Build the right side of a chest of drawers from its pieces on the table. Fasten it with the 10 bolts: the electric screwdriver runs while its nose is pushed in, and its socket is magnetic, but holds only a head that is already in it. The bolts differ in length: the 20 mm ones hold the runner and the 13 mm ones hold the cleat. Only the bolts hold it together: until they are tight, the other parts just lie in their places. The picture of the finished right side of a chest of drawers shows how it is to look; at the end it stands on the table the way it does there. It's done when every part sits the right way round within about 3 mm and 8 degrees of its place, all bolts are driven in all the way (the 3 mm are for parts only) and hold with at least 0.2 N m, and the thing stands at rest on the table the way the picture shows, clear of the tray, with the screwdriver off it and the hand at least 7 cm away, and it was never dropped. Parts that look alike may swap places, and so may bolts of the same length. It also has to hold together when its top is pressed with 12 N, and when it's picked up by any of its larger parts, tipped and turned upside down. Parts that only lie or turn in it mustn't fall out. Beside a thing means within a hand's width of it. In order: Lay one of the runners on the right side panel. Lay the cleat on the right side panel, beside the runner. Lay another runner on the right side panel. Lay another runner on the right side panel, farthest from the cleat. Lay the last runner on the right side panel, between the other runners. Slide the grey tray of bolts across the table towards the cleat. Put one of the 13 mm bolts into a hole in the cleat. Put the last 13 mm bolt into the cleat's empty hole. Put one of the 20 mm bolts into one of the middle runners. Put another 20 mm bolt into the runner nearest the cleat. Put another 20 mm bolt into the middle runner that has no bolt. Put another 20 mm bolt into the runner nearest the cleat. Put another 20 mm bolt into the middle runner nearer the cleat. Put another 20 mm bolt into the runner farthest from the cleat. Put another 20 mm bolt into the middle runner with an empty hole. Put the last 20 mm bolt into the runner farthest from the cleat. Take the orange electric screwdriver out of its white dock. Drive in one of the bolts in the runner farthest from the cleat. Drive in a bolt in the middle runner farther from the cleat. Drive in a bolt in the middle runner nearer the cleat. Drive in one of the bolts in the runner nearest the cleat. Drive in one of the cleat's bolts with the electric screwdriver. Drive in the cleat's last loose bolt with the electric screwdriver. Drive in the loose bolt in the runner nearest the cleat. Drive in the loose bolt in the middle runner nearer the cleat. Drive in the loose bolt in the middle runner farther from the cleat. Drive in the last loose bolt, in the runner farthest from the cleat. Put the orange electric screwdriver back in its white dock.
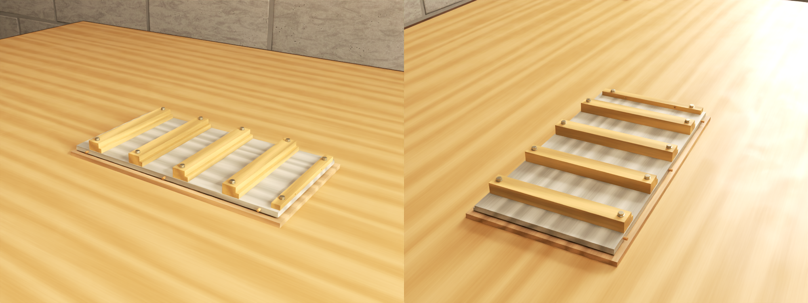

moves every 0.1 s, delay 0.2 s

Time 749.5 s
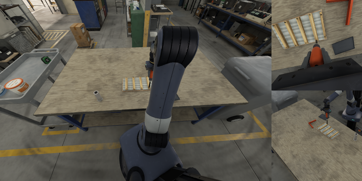C553 R530629382500600498599501511034e523533308

hold
R500504499
hold
hold
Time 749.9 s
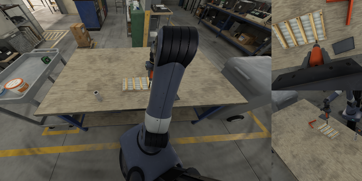C553 R530630382499600498599501511034e523533308

hold
hold
R500504499
hold
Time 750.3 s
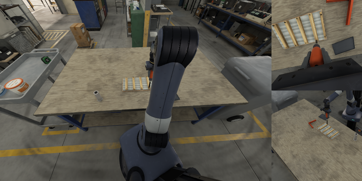C553 R530630382499600498599501511034e523533308

hold
hold
hold
R501504499
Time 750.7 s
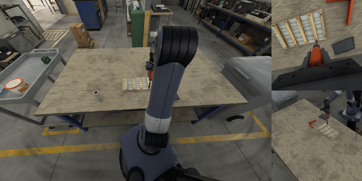C553 R530630382499600498599501511034e523533308

hold
R500504499
R500504499
hold
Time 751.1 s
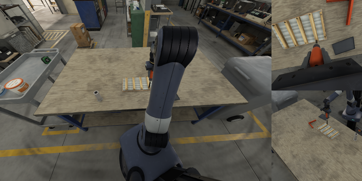C553 R530630382499600498599501511034e523533308

hold
hold
hold
hold
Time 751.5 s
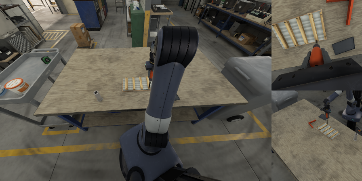C553 R530630382499600498599501511034e523533308

R503503500499500502500
R508502501498500505500
R514503502496500510500
R519505503495501514500
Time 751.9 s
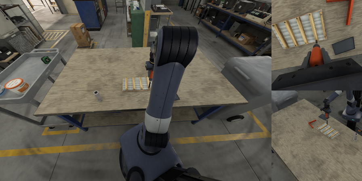C553 R533632382498600498599502513034e527535309

R522506503495501516500
R523507504495500517500
R522508505495499516500
R519509504495500514500
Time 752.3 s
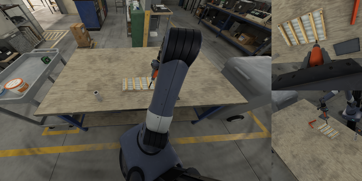C553 R538630384478597493597523510034e531536315

R514508503497500510500
R508505501498500505500
R504501501499499501500
R503498500
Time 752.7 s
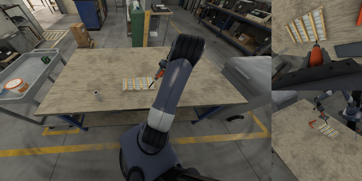C553 R546633386456589487589545508034e542544323

R505494501
R507488502
R505485502502500495500
R500487501504501487500
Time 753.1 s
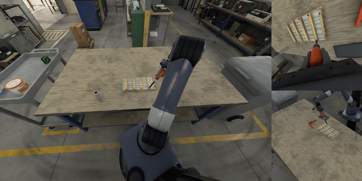C553 R548632386455588486588546508034e543545324

R493490499505500482500
R491492498505500481500
R491494499505500482500
R492496499504500484500
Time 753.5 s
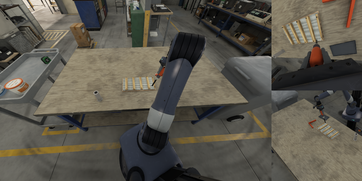C553 R548628387471595490595530509034e537540319

R493498499503500487500
R495499500503500490500
R498499500502500494500
hold
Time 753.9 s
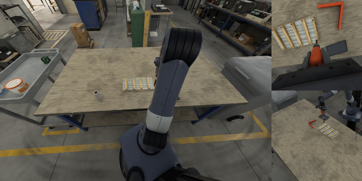C553 R545626387495600496599506510034e530536313

hold
hold
hold
hold
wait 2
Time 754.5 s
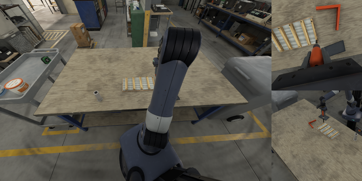C553 R544626387500600497599500510034e528535312

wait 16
R500501497
R499503494
R499503494
R500503496
R500504499
R500505499
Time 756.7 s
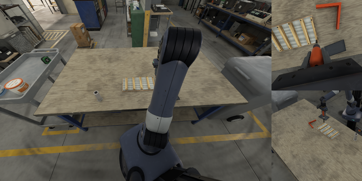C553 R544628385500600497599500510034e528534311

R500504499
R500504499
R500505499
hold
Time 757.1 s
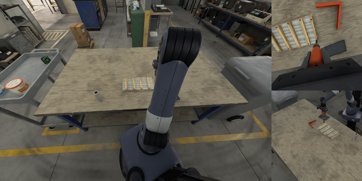C553 R544630385500600498599500510034e528535312

hold
hold
R500503499
hold
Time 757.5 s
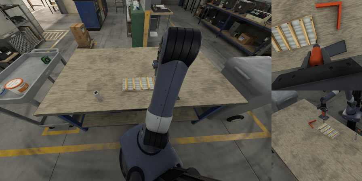C553 R544630385500600498599500510034e528535312

R500503499
R500504499
hold
hold
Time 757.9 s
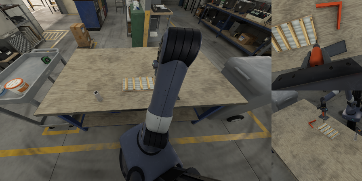C553 R544630385500600498599500510034e528535312

hold
hold
hold
R500504499
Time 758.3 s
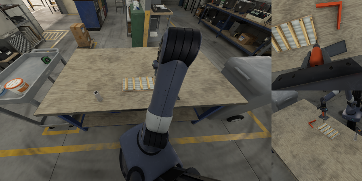C553 R544631385500600498599500510034e528535312

hold
hold
hold
hold
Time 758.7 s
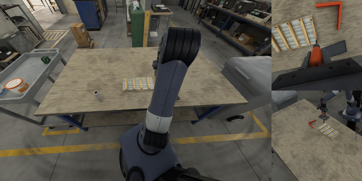C553 R544631385500600498599500510034e528535313

hold
R500504499
hold
hold
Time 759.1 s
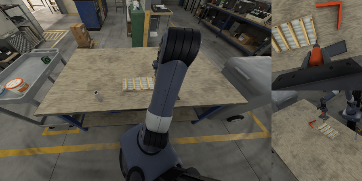C553 R544631385500600498599500510034e528535313

hold
hold
R500504499
hold
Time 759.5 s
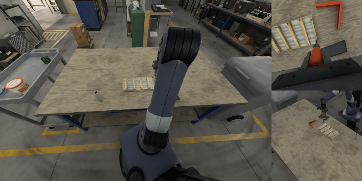C553 R544631386500600498599500510034e528535313

hold
hold
hold
R500504499
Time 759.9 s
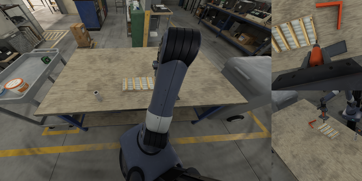C553 R544631386500600498599500510034e528535313

hold
hold
hold
hold
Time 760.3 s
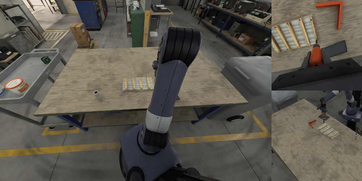C553 R544632386500600498599500510034e528535313

R500504499
hold
hold
hold
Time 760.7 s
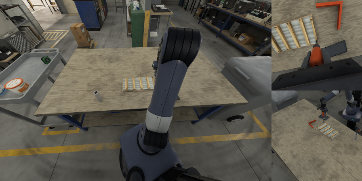C553 R544632386500600498599500510034e528535313

hold
R500504499
hold
hold
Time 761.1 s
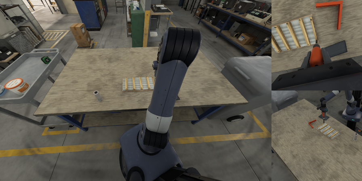C553 R544632386500600498599500510034e528535313

hold
hold
R500504499
hold
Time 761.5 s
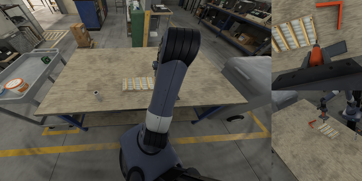C553 R544632386500600498599500511034e528535313

hold
hold
hold
hold
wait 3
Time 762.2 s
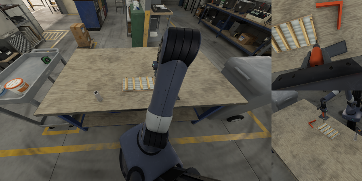C553 R544632385500600498599500510034e528535313

hold
hold
hold
hold
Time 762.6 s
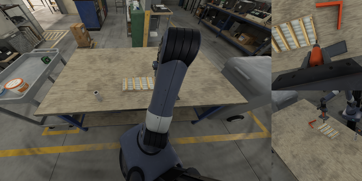C553 R544632386500600498599500510034e528535313

hold
hold
hold
hold
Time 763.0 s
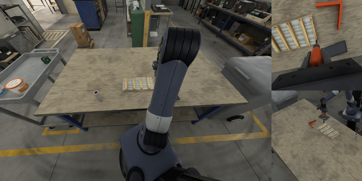C553 R544632386500600498599500510034e528535313

hold
hold
hold
hold
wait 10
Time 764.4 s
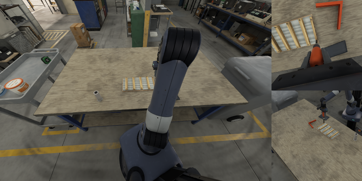C553 R544632386500600498599500510034e528535313

hold
hold
hold
hold
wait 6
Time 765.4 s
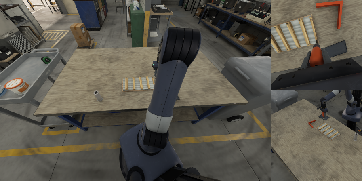C553 R544632386500600498599500510034e528535313

hold
hold
hold
hold
hold
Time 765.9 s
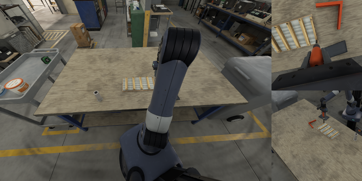C553 R544632386500600498599500510034e528535313

hold
hold
hold
hold
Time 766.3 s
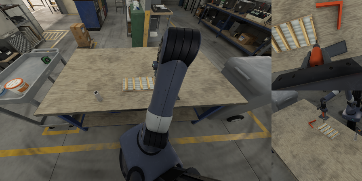C553 R544632386500600498599500510034e528535313

hold
R499503501498500499500
R497502504494500497500
R494502509490500495500
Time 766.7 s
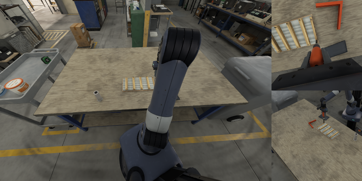C553 R544632386500600498599500510034e528535313

R492502514486500492500
R490504518484500491500
R489507521483500491500
R489509520484500491500
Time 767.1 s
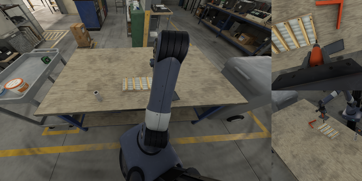C553 R541631391509598482599493511034e527540322

R491509516488500493500
R493508512491500495500
R496505507495500497500
R498502503
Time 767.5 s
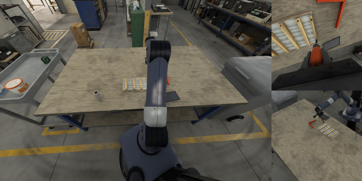C553 R539636399521589460597484516034e526558340

R498498502501500500500
R498494503
R498488505
R500484509503500502500
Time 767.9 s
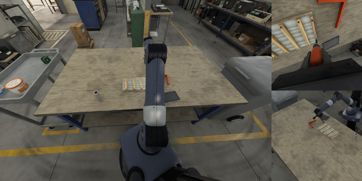C553 R535634401522587457597482514034e521560345

R504484515509500505500
R509485517515500508500
R511487516518500510500
R512491516519500510500
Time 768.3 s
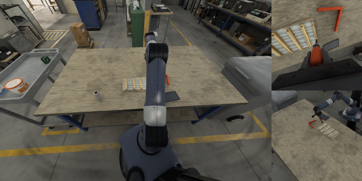C553 R538631406518592466598486515034e525562344

R512495515517500509500
R509498514514500507500
R505499512510500505500
R502499508505500502500
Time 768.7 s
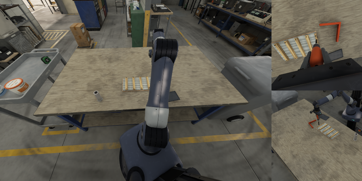C553 R541626413504600491599497510034e528552337

hold
hold
hold
hold
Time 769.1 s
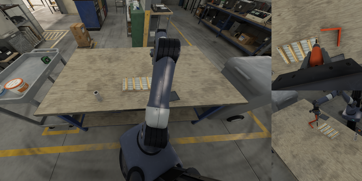C553 R542626416501600497599499510034e529551336

hold
hold
hold
hold
hold
hold
hold
hold
hold
hold
R501498499
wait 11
R500500497
R500502494
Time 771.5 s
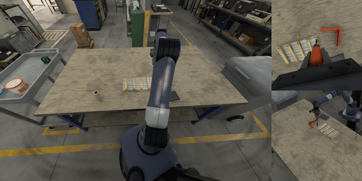C553 R542626416501600497599499510034e529551336

R500504494
R500504496
R500504498
R500504499
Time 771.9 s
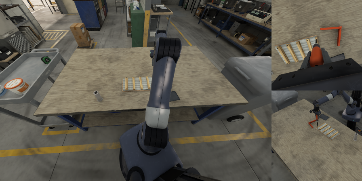C553 R542628415501600497599499510034e529550335

R500504499
R500504499
R500505499
hold
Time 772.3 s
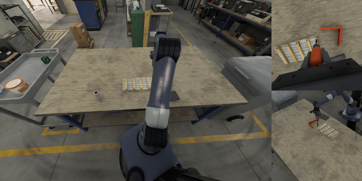C553 R542629415501600498599499510034e529550335

hold
R500504499
hold
hold
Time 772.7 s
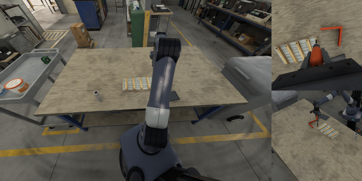C553 R542630415501600498599499510034e529551335

hold
R500504499
hold
hold
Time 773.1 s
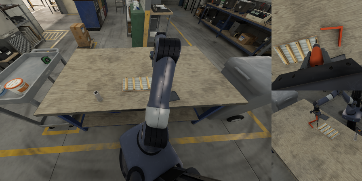C553 R542630415501600498599499510034e529551335

R500503499
R500504499
hold
hold
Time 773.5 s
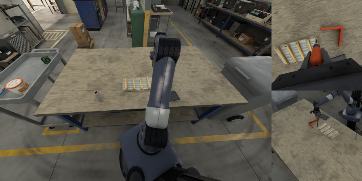C553 R542631415501600498599499510034e529551335

hold
R501504499
hold
hold
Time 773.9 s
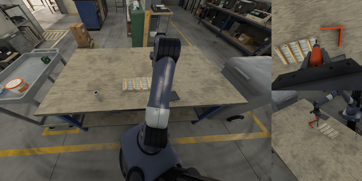C553 R542631415501600498599499510034e529551335

R500504499500500500500
hold
hold
hold
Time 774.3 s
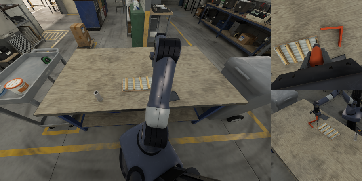C553 R542631415501600498599499510034e529551335

hold
R500504499
hold
hold
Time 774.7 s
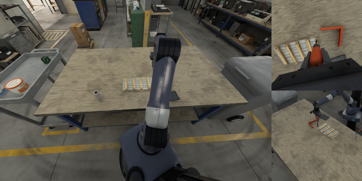C553 R542631415501600498599499510034e529551335

R500504499
hold
hold
hold
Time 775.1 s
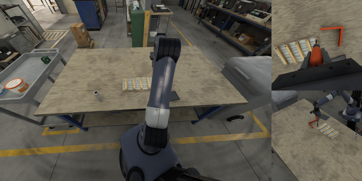C553 R542631415501600498599499510034e529551335

R500504499
hold
hold
hold
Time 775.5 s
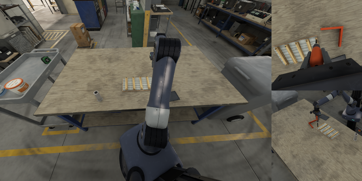C553 R542632415501600498599499510034e529551335

R500504499
hold
hold
R500504499
